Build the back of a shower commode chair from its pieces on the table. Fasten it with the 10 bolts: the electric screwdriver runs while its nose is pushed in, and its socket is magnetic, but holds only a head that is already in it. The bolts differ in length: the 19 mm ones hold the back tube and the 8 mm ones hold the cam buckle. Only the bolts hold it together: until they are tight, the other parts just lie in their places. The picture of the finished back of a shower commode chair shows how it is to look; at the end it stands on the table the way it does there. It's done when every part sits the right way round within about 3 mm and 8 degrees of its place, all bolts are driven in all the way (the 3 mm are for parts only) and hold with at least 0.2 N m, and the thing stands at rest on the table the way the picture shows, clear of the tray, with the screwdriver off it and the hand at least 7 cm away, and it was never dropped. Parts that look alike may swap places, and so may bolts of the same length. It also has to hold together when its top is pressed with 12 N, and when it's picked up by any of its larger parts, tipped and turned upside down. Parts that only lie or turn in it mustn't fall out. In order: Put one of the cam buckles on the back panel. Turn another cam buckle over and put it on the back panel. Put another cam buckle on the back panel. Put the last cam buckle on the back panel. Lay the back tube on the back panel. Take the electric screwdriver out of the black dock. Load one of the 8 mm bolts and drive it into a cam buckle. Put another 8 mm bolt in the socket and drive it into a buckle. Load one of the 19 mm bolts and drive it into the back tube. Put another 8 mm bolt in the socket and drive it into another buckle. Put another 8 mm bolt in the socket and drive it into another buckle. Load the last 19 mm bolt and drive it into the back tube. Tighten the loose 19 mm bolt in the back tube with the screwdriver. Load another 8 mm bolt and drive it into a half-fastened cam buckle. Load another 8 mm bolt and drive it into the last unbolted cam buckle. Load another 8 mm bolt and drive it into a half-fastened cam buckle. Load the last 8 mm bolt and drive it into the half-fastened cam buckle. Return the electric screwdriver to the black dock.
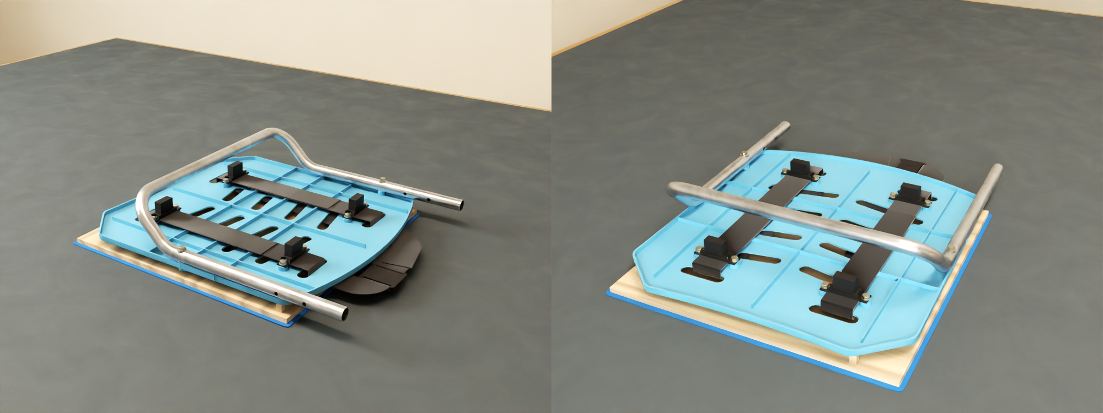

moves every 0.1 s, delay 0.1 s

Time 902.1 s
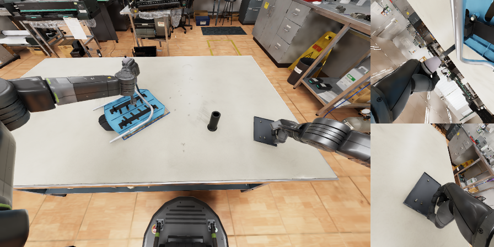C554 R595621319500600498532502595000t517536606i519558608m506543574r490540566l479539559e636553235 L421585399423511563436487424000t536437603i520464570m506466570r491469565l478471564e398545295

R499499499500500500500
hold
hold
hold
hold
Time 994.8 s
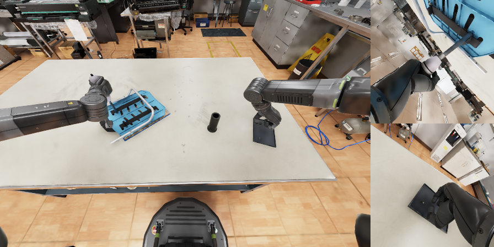C553 R592623339499600494597499476001t518536606i518559608m507544574r490540566l479539559e606539290 L396587365413512547452486413000t536437603i520464570m505466570r491469565l479471564e374548272

Li501490485
hold
Lr498487489
hold
hold
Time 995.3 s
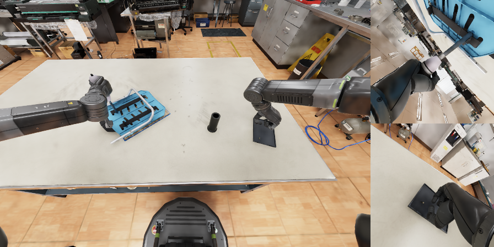C553 R592623339499600494597499476001t518536606i518559608m507544574r490540566l479539559e606539290 L396587365413512547452486413000t536437603i520464570m505466570r491469565l478471564e374548272

hold
hold
hold
hold
hold
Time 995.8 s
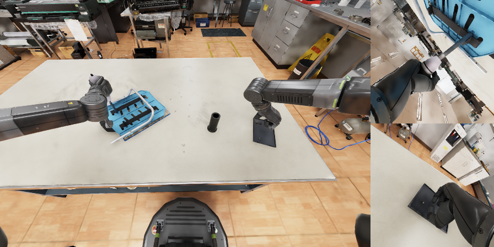C553 R592623339499600494597499476001t518536606i518559608m507544574r490540566l479539559e606539290 L396587365413512547452486413000t536437603i520464570m505466570r491469565l478471564e374548272

hold
hold
hold
Lr499487488
hold
